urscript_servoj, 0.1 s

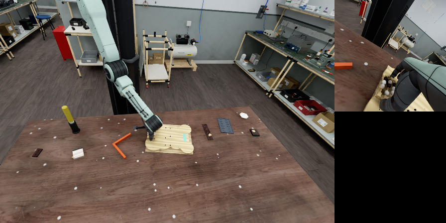R joints -65 22 48 26 -97 -137, 179 388 801, -1 0 -100, -95 -32 1, 47, tips 19 11 149, 20 100 150, 8 54 75, -14 52 67. Torso joints 829. Base. Camera 764 637 1592, -71 -19 -68, -34 94 9
servoj([-1.1322, 0.3828, 0.8413, 0.4594, -1.7002, -2.3912])
rq_move(151)
set_thumb([0.019, 0.011, 0.149])
set_index([0.020, 0.100, 0.150])
set_middle([0.008, 0.054, 0.075])
set_ring([-0.014, 0.052, 0.067])
set_torso([0.829])
set_base([0.000, 0.000, 0.0000])

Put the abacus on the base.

servoj([-1.1312, 0.3876, 0.8334, 0.4588, -1.6980, -2.3925])
rq_move(184)
set_thumb([0.020, 0.021, 0.149])
set_index([0.021, 0.091, 0.150])
set_ring([-0.014, 0.051, 0.067])
